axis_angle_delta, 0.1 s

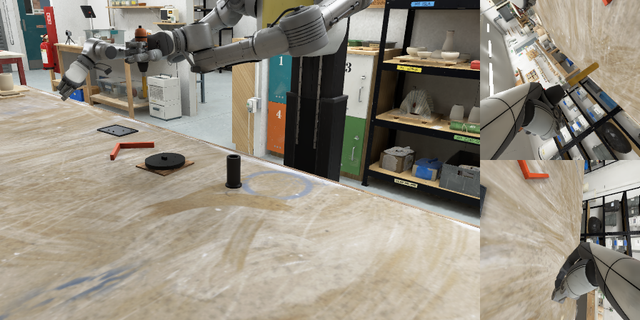R 657 -660 146, 38 -55 -75, 70 69 -15, 0, tips 19 45 122, 20 57 123, 7 48 68, -11 47 60. L 730 -59 346, 92 38 -11, -37 92 9, 0, tips 22 -64 115, 22 -41 73, 6 -40 73, -10 -36 68. Base. Camera 1307 857 457, -69 -63 -35, -67 74 1

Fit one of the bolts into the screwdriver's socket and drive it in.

right position: 3.4 0.4 3.2; rotation: -0.33 -0.94 -0.10 10.0; thumb: 0.1 0.6 -0.3; index: 0.1 -0.5 -0.2; middle: 0.0 0.0 0.0; ring: 0.0 0.0 0.0
left position: 0.0 0.0 0.0; rotation: -0.45 0.89 -0.07 0.3; thumb: 0.2 -0.7 -0.5; index: 0.1 -0.8 -1.5; middle: 0.0 -0.9 -1.0; ring: -0.1 -0.9 -1.0
base: 0.0 0.0 0.0
